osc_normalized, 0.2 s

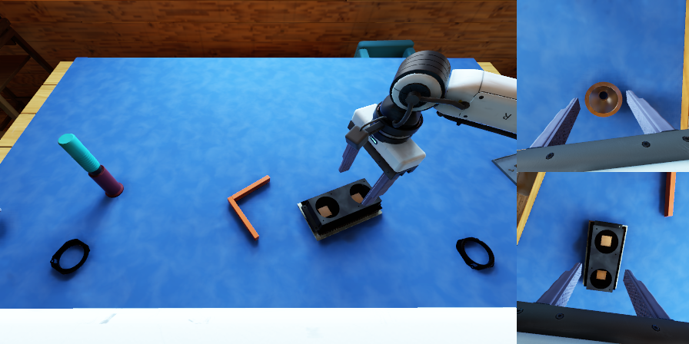R 428 -216 138, 0 0 -100, 93 37 0, 80. L 364 663 37, 0 0 -100, -100 -1 0, 89. Base. Head 0 56. Camera 141 0 605, 56 0 -83, 0 -100 0

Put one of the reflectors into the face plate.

[0.000, 0.000, 0.000, 0.000, 0.000, 0.000, -0.25, 0.000, 0.000, 0.000, 0.000, 0.000, 0.000, -0.34, 0.000, 0.000, 0.000, 0.000, 0.000]
